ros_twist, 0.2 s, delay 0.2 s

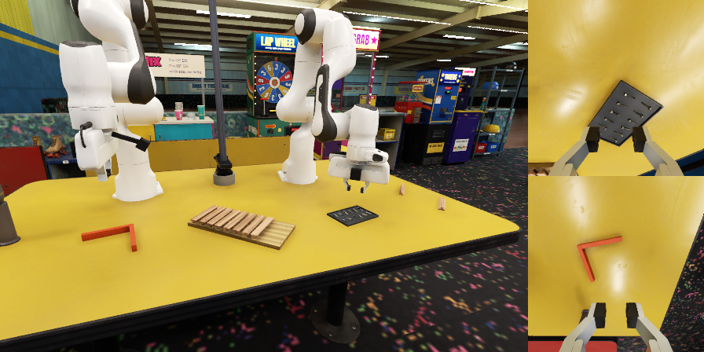R 471 -356 214, 0 0 -100, 100 0 0, 22. L 427 399 83, 0 -1 -100, 71 70 0, 36. Camera 1155 -174 401, -91 29 -30, 30 95 1

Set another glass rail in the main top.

right_twist: {linear: {x: 0.000, y: 0.000, z: 0.000}, angular: {x: 0.00, y: 0.00, z: 0.00}}
right_gripper: {position: 0.022}
left_twist: {linear: {x: -0.047, y: 0.203, z: 0.001}, angular: {x: 0.01, y: 0.00, z: -0.03}}
left_gripper: {position: 0.036}
